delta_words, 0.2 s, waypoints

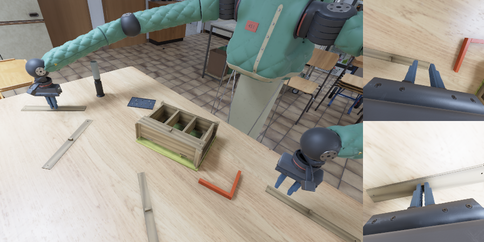R -617 605 796, 1 100 0, -99 1 -12, 7. L 391 520 332, 0 100 0, -81 0 59, 30. Base. Camera 621, 6 63 78, 100 -9 0

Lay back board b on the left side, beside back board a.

R up 1 tipaway 0 close 7 L right 45 down 10 near 25 ccw 3 B499500500
